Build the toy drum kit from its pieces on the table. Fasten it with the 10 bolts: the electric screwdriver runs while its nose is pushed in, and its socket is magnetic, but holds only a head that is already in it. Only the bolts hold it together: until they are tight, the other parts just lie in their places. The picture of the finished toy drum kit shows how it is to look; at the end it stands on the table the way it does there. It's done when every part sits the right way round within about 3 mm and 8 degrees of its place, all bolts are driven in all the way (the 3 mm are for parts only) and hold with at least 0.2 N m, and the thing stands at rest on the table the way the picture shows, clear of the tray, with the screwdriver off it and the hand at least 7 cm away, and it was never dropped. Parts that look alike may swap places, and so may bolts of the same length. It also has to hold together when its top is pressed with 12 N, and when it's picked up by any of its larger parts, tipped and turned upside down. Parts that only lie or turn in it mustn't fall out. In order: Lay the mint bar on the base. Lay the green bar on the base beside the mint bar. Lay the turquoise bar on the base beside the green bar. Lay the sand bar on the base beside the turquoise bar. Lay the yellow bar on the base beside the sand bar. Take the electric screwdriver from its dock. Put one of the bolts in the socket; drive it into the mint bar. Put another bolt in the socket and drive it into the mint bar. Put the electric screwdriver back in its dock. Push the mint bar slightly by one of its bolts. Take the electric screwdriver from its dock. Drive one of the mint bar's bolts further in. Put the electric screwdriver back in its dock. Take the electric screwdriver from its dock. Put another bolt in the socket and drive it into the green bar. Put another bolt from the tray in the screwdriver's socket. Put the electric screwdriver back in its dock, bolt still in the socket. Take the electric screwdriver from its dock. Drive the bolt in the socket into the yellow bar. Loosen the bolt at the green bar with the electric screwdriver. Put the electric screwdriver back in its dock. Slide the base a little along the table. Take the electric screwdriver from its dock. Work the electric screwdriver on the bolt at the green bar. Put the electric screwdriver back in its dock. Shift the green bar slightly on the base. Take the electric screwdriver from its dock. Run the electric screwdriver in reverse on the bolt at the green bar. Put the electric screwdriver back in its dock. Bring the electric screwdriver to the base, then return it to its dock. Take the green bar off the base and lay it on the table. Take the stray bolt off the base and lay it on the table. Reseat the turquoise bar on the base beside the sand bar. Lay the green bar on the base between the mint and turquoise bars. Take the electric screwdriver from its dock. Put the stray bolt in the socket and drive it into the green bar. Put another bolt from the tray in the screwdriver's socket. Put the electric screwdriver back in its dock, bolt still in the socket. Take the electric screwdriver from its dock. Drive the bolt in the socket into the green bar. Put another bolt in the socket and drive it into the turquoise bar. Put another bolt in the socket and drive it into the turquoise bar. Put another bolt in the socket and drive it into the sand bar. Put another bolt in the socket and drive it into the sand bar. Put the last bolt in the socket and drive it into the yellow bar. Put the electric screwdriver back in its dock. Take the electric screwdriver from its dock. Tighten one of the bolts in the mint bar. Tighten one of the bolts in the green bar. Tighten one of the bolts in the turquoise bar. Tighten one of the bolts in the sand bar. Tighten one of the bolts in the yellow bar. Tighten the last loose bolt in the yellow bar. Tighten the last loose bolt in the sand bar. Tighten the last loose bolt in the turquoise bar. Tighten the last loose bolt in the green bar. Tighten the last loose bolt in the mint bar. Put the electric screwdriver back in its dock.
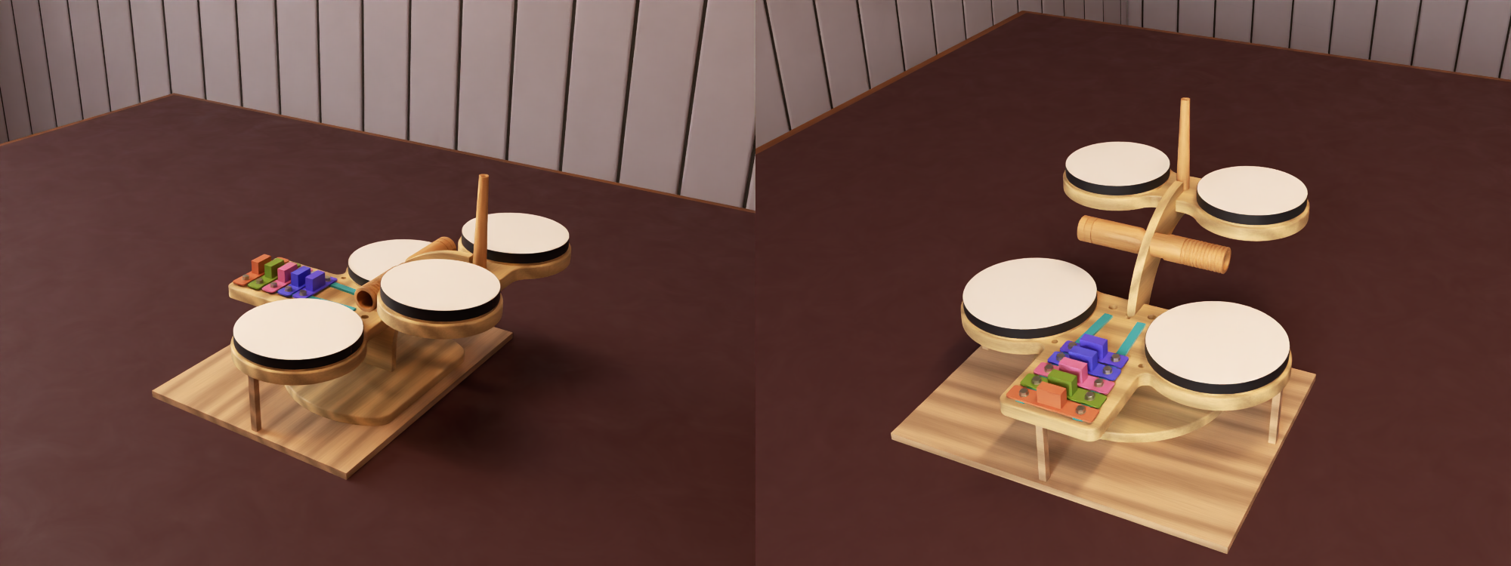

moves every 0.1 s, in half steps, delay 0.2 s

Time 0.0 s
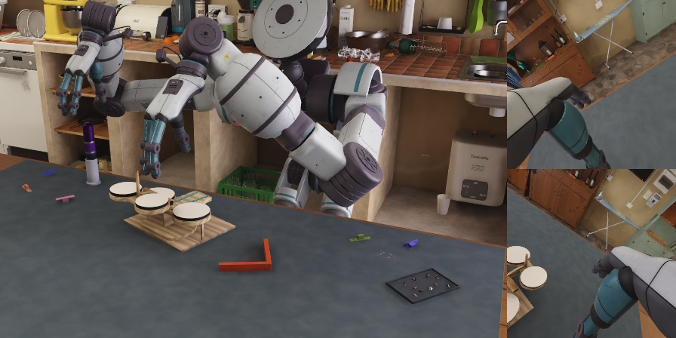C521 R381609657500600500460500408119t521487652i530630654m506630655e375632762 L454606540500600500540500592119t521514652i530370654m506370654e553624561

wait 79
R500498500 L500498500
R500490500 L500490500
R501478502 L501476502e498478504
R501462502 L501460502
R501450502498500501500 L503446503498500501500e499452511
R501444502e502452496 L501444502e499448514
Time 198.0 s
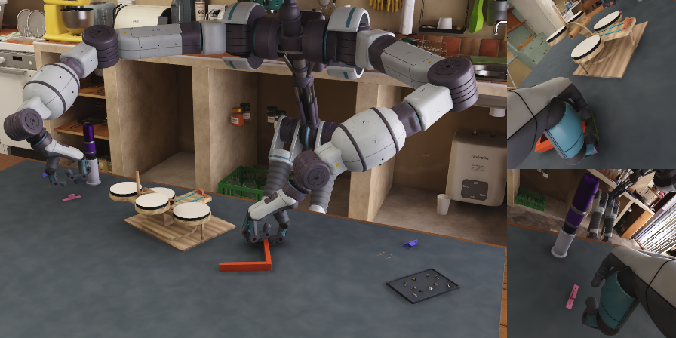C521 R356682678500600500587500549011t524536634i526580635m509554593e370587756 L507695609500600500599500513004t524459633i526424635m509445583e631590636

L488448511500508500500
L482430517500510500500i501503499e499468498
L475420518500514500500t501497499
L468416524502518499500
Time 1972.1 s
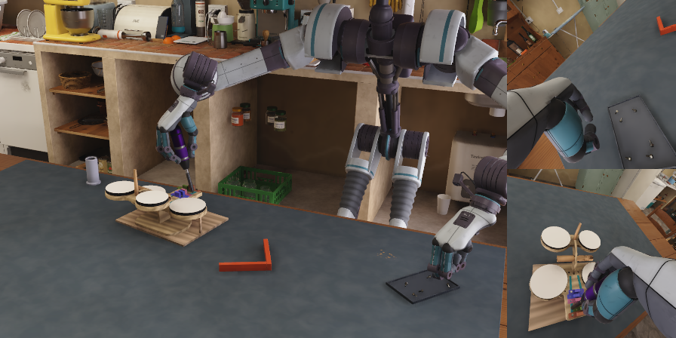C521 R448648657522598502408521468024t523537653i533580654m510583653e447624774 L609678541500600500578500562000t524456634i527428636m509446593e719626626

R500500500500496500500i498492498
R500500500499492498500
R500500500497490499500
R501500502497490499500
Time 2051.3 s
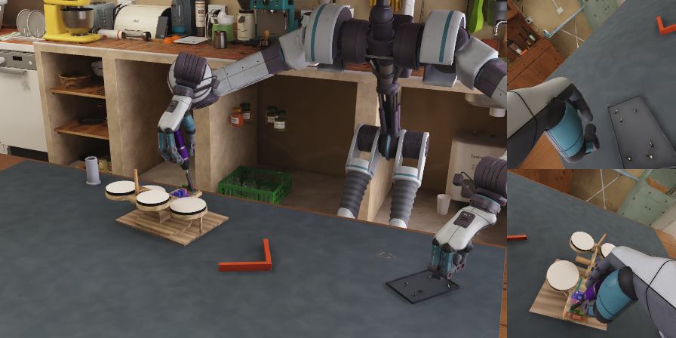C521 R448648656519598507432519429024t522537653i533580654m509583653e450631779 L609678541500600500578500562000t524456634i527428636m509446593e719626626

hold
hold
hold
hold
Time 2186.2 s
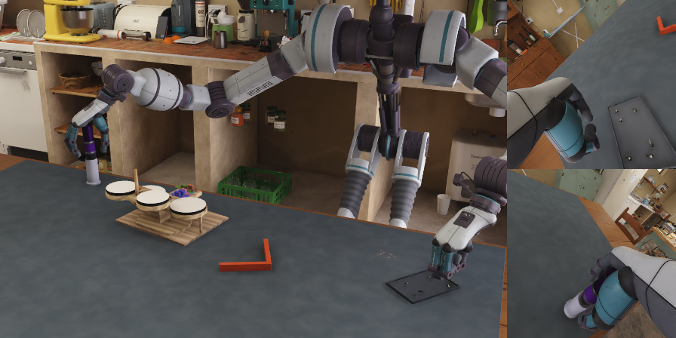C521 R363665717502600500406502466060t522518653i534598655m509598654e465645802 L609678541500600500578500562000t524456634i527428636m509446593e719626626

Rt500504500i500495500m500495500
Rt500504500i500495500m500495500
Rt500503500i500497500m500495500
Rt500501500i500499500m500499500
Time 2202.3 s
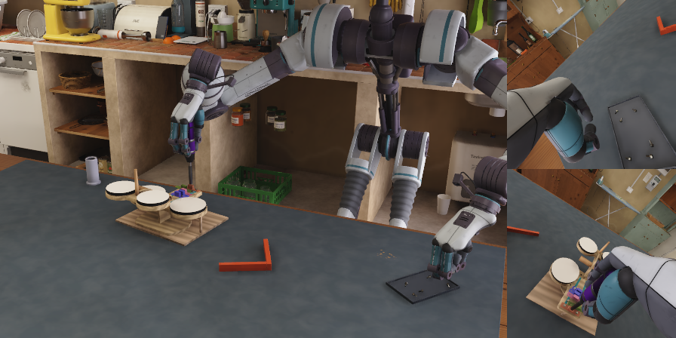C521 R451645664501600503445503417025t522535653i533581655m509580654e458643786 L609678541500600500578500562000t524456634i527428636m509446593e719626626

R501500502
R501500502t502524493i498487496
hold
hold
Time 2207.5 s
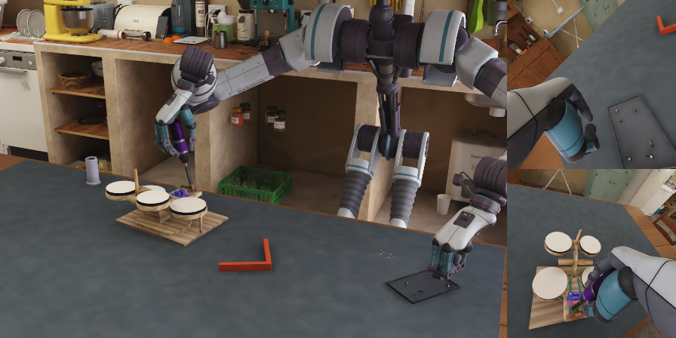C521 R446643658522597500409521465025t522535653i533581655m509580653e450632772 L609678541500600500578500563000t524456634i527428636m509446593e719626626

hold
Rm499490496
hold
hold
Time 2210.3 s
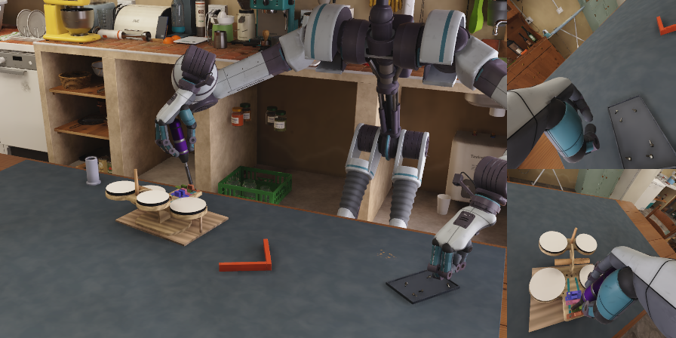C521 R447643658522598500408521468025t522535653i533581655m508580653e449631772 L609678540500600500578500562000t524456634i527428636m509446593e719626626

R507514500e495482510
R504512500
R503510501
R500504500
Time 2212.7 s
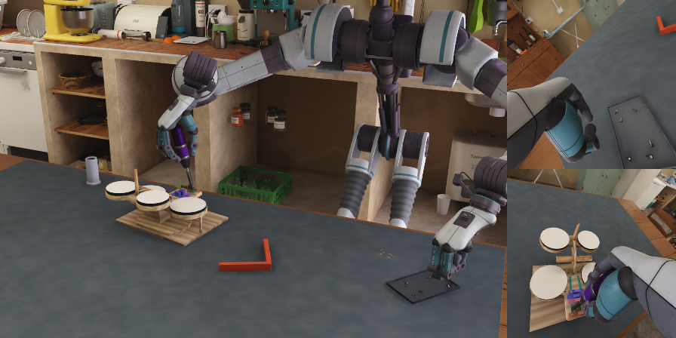C521 R447647658522598500408521468025t522535653i533581655m508580653e449629774 L609678541500600500578500563000t524456634i527428636m509446593e719626626

hold
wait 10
Rm501490497
hold
Rm500490496
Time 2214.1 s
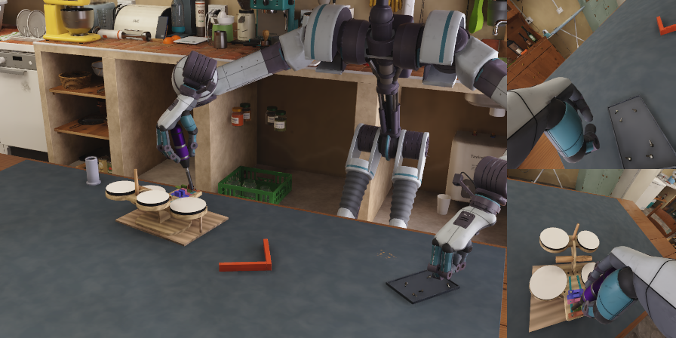C521 R447647658522598500408521468025t522535653i533581655m508580653e449629774 L609678541500600500578500562000t524456634i527428636m509446593e719626626

hold
Rt502522493i498487496
hold
hold
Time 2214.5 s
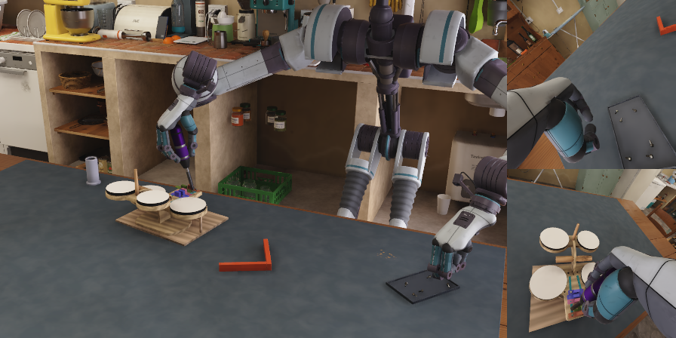C521 R447647658522598500408521468025t522535653i533581655m509580654e449629774 L609678541500600500578500562000t524456634i527428636m509446593e719626626

hold
Rt502523493i498486496
hold
R500498500
R500500500
hold
R500502500
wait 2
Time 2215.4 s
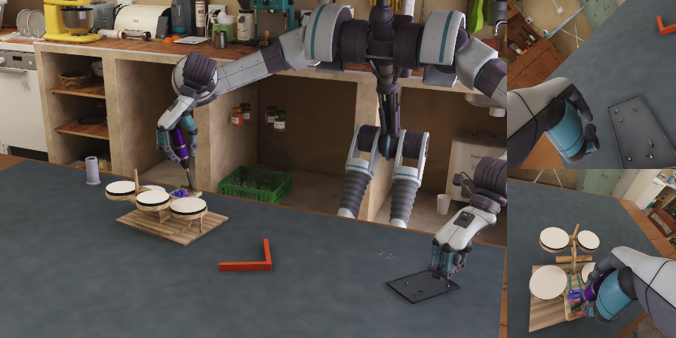C521 R447648658522598500408521468025t522535653i534581655m509580654e449629775 L609678541500600500578500562000t524456634i527428636m509446593e719626626

R503500501
R503502501498492501500
R501502502496480500500
R501502502494472499500
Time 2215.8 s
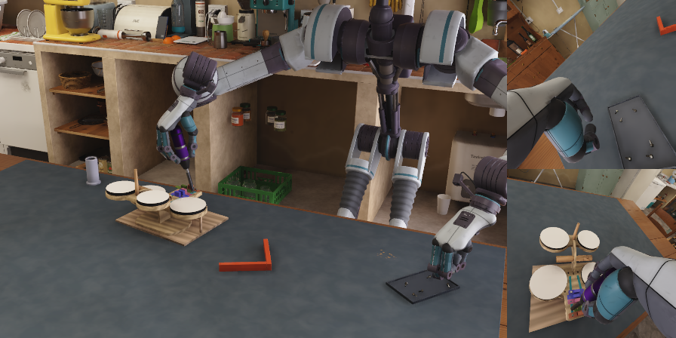C521 R447648658522598500408521466025t522535653i534581655m509580654e449629775 L609678540500600500578500563000t524456634i527428636m509446593e719626626

R500500500494470499500
R500500500493468500500
R499500503493470500500
R500500504493470500500t503523493
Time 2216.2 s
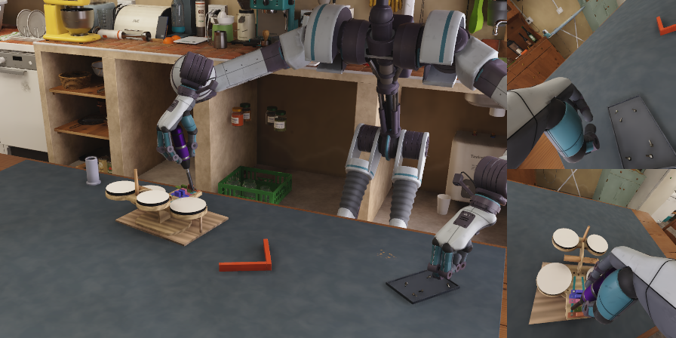C521 R447648658522598501418519447025t522535653i534581655m509580654e448626782 L609678541500600500578500563000t524456634i527428636m509446593e719626626

R499500503493470500500
R498500501492470498500
R497500499492470498500
R497500499493470500500
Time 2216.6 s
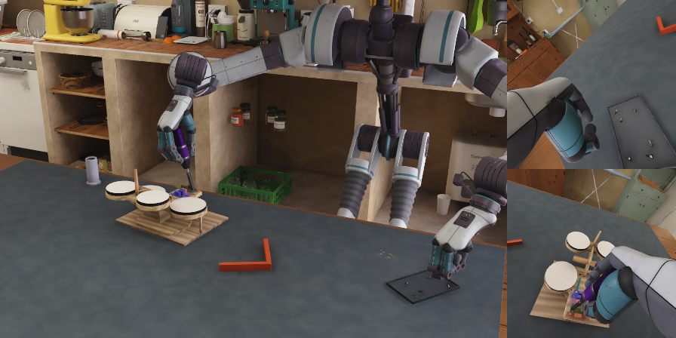C521 R447648658522598501431516429025t522535653i534581655m509580654e448622788 L609678541500600500578500562000t524456634i527428636m509446593e719626626

R499500498493470500500t502523493
R502500499493468500500
R503500501493468500500
R501500502493470500500
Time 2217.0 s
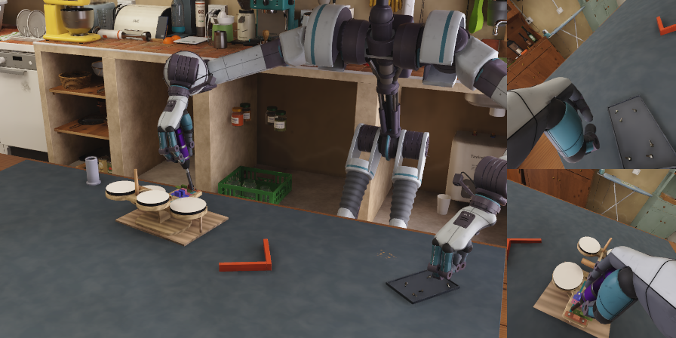C521 R447648658522598501449512415025t522535653i534581655m509580654e449620792 L609678541500600500578500562000t524456634i527428636m509446593e719626626

R499500503493470500500
R499500503492470498500
R498498501492470498500
R498500501493470500500
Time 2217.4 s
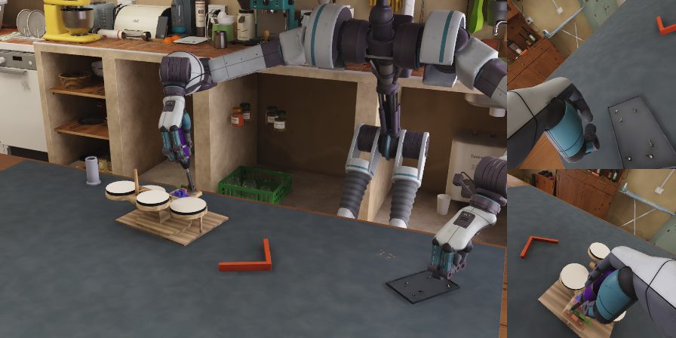C521 R447648659522598501472507404025t522535653i534581655m509580654e449620794 L609678541500600500578500562000t524456634i527428636m509446593e719626626

R499500498493470500500
R500500500494470499500
R500500500494470499500
R500500500494470499500
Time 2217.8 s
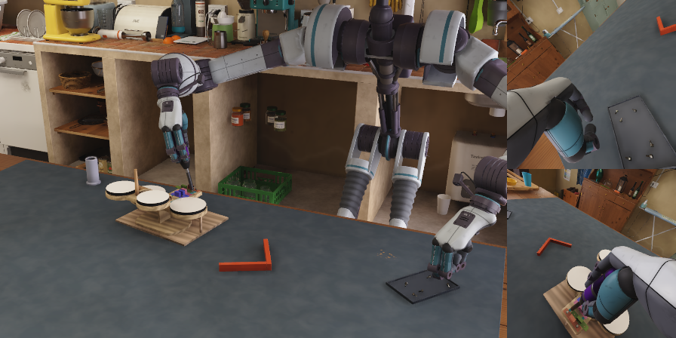C521 R447648659521598501492502400025t522535653i534581655m509580654e450621793 L609678541500600500578500563000t524456634i527428636m509446593e719626626

R500500500493470500500
R500500500493470500500
R500502500493470500500i498486495
R500500500494470499500
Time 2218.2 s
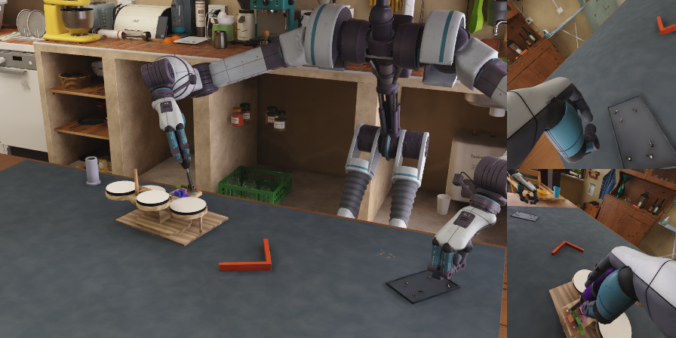C521 R447648659521598500516497401025t522535653i534581655m509580654e450625791 L609678541500600500578500562000t524456634i527428636m509446593e719626626

R500500500496470500500
R499500498496478500500t503525492
Rt503526492i498486495m500489496
Ri498485495
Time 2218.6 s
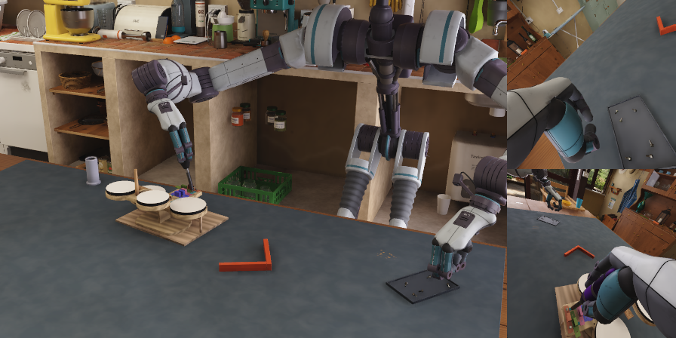C521 R447648659521598501533493406025t522535653i534580654m509580654e450628786 L609678540500600500578500563000t524456634i527428636m509446593e719626626

hold
hold
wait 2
Re513532487
hold
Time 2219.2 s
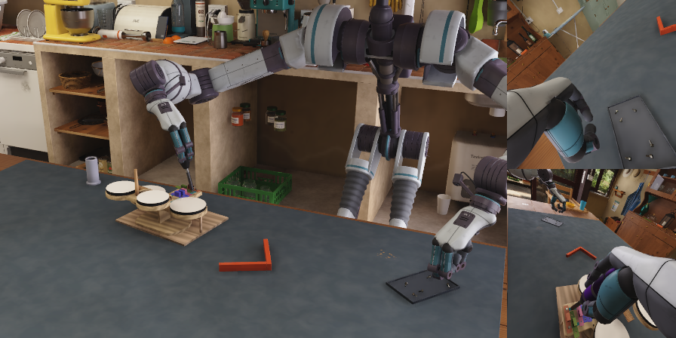C521 R447648659521598501534493406025t522535653i534580654m509580654e450628786 L609678541500600500578500562000t524456634i527428636m509446593e719626626

hold
hold
hold
hold
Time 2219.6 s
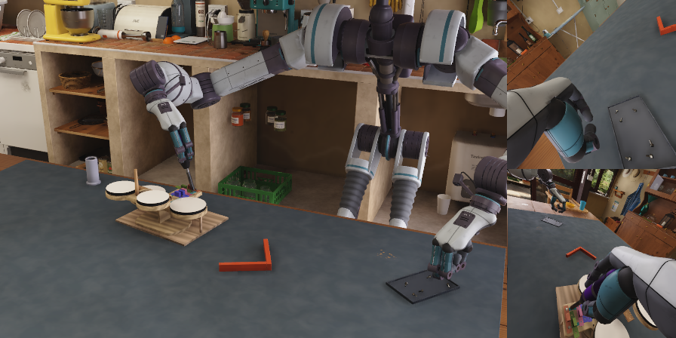C521 R447648659521598501534493406025t522535653i534580654m509580654e452632784 L609678541500600500578500563000t524456634i527428636m509446593e719626626

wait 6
R500500500500496500500
R500498500497492499500t504525492
R500498500497488499500
R500496500497486499500
R502496499497486499500t503526492
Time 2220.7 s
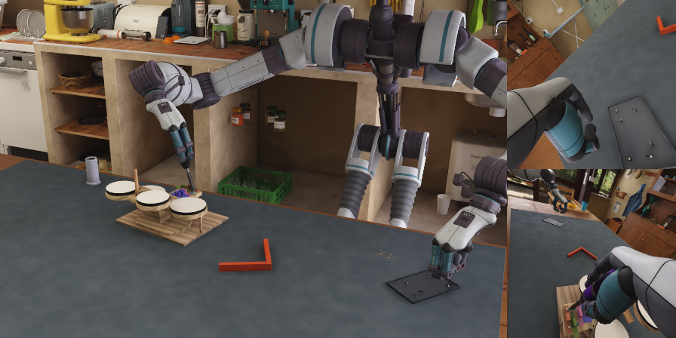C521 R447648659521598501538492408025t523534653i534580654m509580654e452633783 L609678541500600500578500562000t524456634i527428636m509446593e719626626

R500496500498486501500t502526492
R500496500498488501500
R500494500497488499500i497486496
R501498502497486499500
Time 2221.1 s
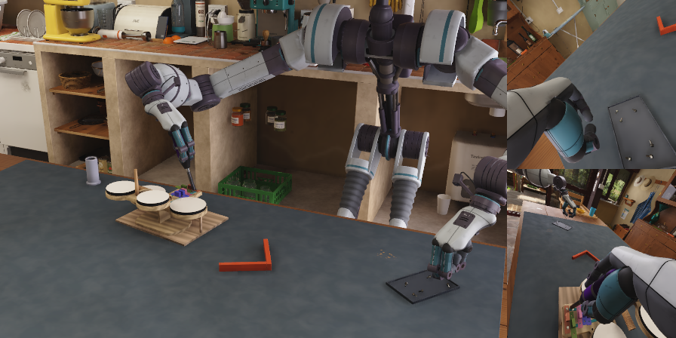C521 R447648659521598501546491412025t523534653i534580654m509580654e452633780 L609678541500600500578500563000t524456634i527428636m509446593e719626626

R498498501497486499500t502525492
R500498500498486501500
R500496500497486499500
R500496500497486499500m499490496
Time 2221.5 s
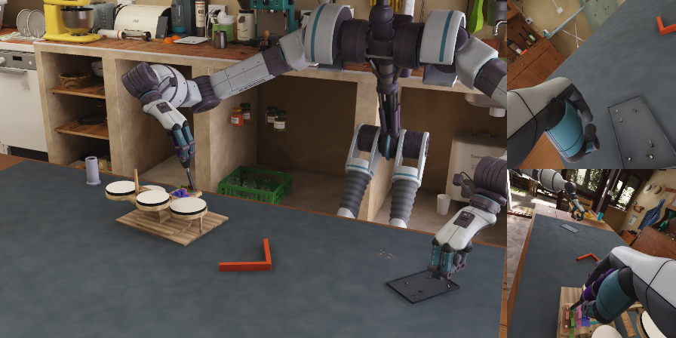C521 R447648659522598501555489417025t523534653i533581654m509580654e452634777 L609678541500600500578500563000t524456634i527428636m509446593e719626626

R500496500497488499500
R500496500498486501500m500490496
R500498500498486501500
R500496500497486499500
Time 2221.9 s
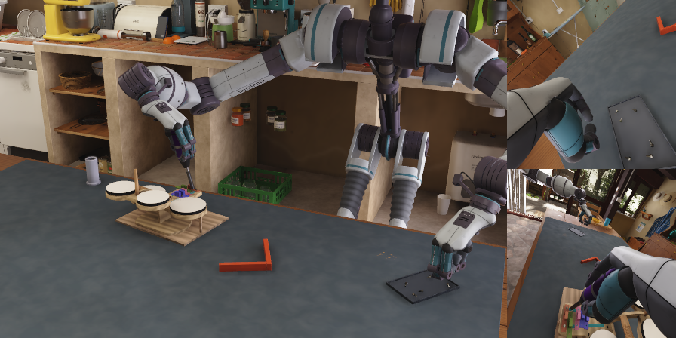C521 R447647659522598501562487423025t523535653i533581654m508580654e451635774 L609678541500600500578500563000t524456634i527428636m509446593e719626626

R500496500496488500500
R500496500496486500500t501525493
R500496500498486501500
R499494498498486501500
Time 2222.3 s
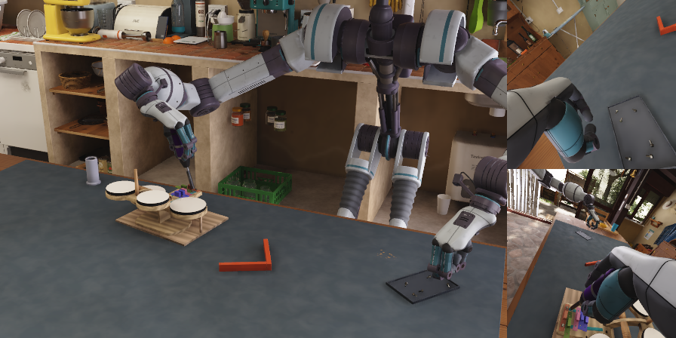C521 R447647659521598500570485430025t523534653i533581654m509580654e451635771 L609678540500600500578500562000t524456634i527428636m509446593e719626626

R500494500497486499500t502524493i498486496
R500496500497490499500t502523493i498487496m500491496
hold
Rt502522493i498488496
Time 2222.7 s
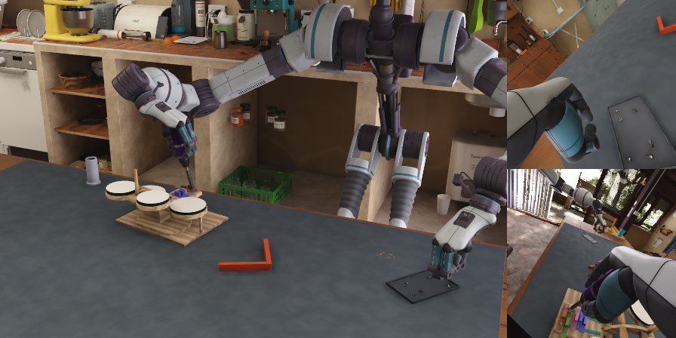C521 R447647659521598501577484438025t522534653i533580654m509580654e451635768 L609678540500600500578500563000t524456634i527428636m509446593e719626626

Rt502523493m499491497
hold
Rt502524492i498487496
Rm500490496
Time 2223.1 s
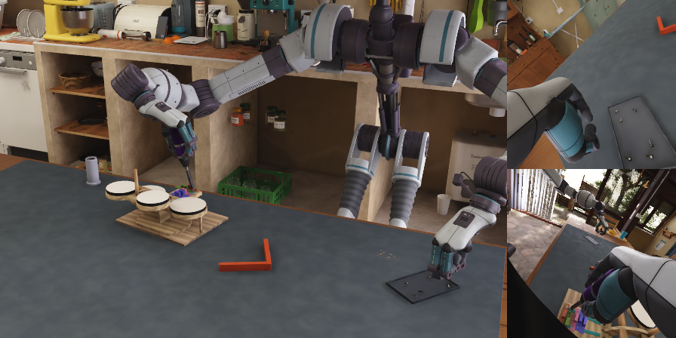C521 R447647659521598501577484438026t522534653i533580654m509580654e451635767 L609678541500600500578500562000t524456634i527428636m509446593e719626626

Rt502524493
Rt502525493
Rt502526492i498486496
R500498500500502500500
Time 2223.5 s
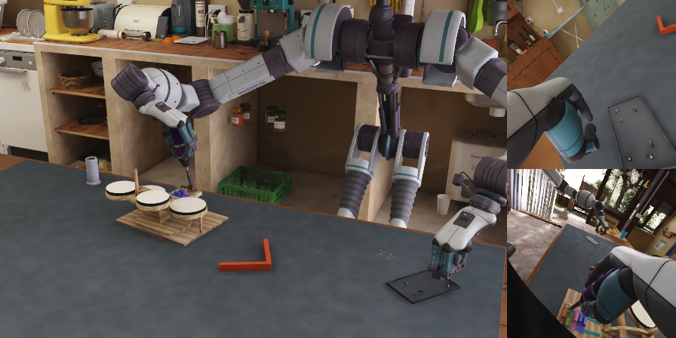C521 R447647659521598501577484438025t522534653i533580654m509580654e451635767 L609678541500600500578500562000t524456634i527428636m509446593e719626626

R498496501503510501500t502525492
R498492501504522500500i498487496
R497488502509540499500t502524493
R499486503512552500500
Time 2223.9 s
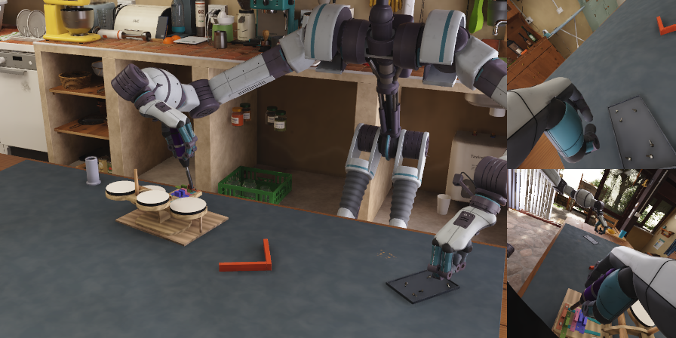C521 R446646658521598501572485432025t522534653i534580654m509580654e451635769 L609678540500600500578500562000t524456634i527428636m509446593e719626626

R497484502512558500500
R498486501512562500500
R498490501512562500500
R500492500512562500500
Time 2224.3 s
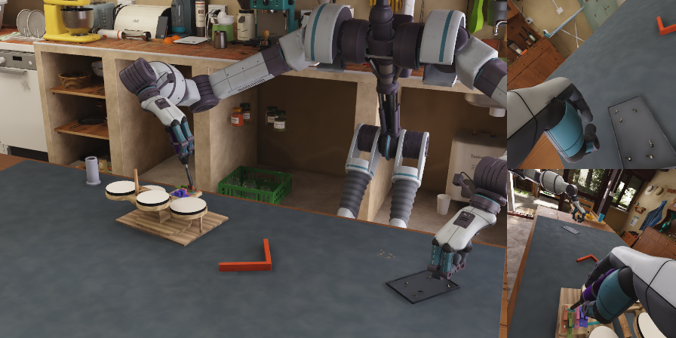C521 R446644659522598501545491411025t522534653i534580654m509580654e451631781 L609678541500600500578500562000t524456634i527428636m509446593e719626626

R502492499512562500500
R503492501513560502500t502523493
R503494501513558502500
R502496499510558501500
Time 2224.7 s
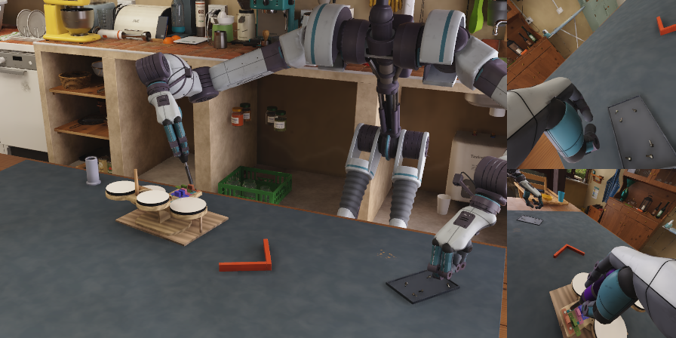C521 R446643658523597501502501400025t522534653i534580654m509580654e450625790 L609678541500600500578500562000t524456634i527428636m509446593e719626626

R502500499510558501500
R501498502513560502500
R502496499514560500500t502524493
R502496499513560502500
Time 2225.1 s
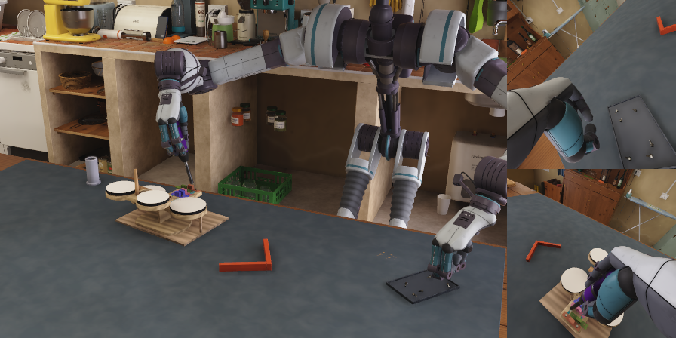C521 R446643659523597500456511411025t522534653i534580654m509580654e449620792 L609678541500600500578500563000t524456634i527428636m509446593e719626626

R501496497513560502500
R501496497515560502500
R499498498515558502500
R501500497513554502500
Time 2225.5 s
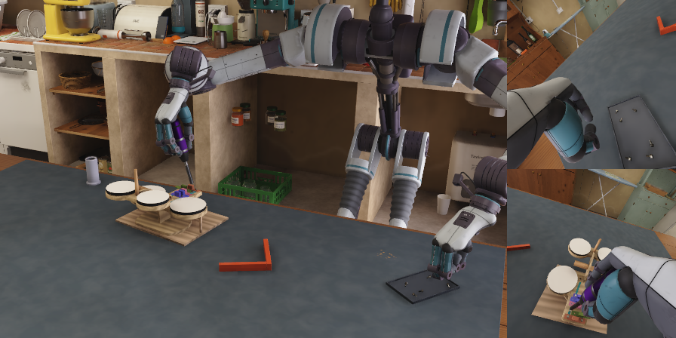C521 R446642658523597499426517435025t522534653i534580654m509580654e448622784 L609678541500600500578500562000t524456634i527428636m509446593e719626626

R502498499510540501500t502523493
R502496499508524502500e494498468
R500498500506512501500
hold
